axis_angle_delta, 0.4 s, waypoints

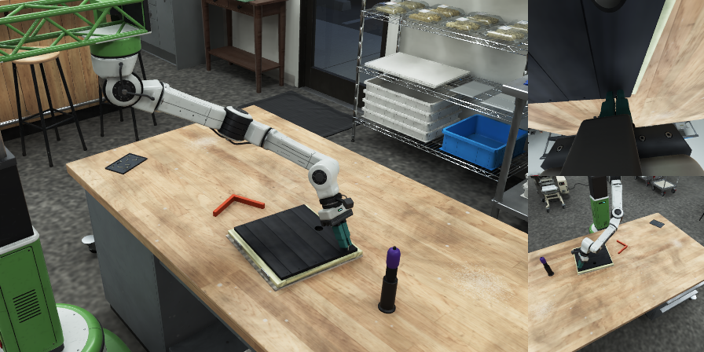R 741 -542 52, 2 -47 -88, 100 4 0, 7. Base. Camera -331 -1471 1077, 55 68 -49, 77 -63 -1

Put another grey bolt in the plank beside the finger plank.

position: 0.0 0.0 0.1; gripper: 2.1
base: 0.0 0.0 0.0
